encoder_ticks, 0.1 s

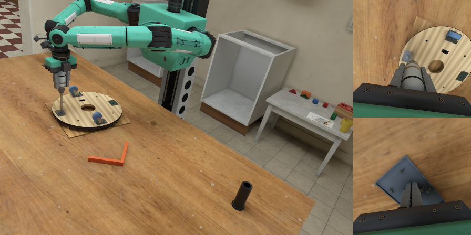R joints 72 82 -88 110 -98 76 -141, 470 -485 15, 0 1 -100, -18 -98 -1, 2. L joints 104 7 -112 58 -68 80 -43, 727 20 162, 0 -1 -100, -100 0 0, 35. Torso joints 536. Base. Camera 1305 999 752, -71 -47 -52, -63 75 19
2871,2980,1049,3304,937,2918,448,2,3229,2125,776,2712,1279,2963,1561,35,536,0,0,2048

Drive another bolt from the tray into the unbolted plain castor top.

2871,2980,1049,3303,936,2917,448,0,3226,2124,774,2709,1279,2964,1558,0,536,0,0,2048
